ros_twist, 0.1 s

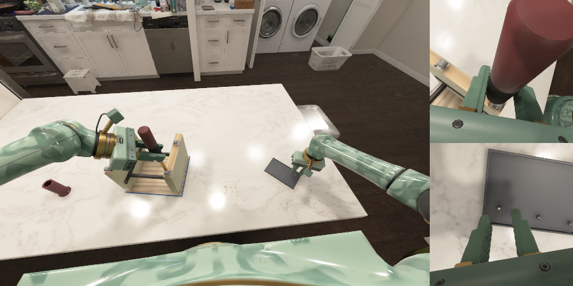R 401 -422 37, 0 0 -100, 40 92 0, 26. L 390 130 300, 20 -76 -62, -97 -25 0, 29. Base. Camera 116 -8 681, 61 -6 -79, -11 -99 0

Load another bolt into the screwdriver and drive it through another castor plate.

right_twist: {linear: {x: 0.000, y: 0.000, z: 0.000}, angular: {x: 0.00, y: 0.00, z: 0.00}}
right_gripper: {position: 0.026}
left_twist: {linear: {x: 0.003, y: 0.000, z: -0.005}, angular: {x: 0.00, y: 0.00, z: 0.00}}
left_gripper: {position: 0.000}
cmd_vel: {linear: {x: 0.000, y: 0.000}, angular: {z: 0.00}}
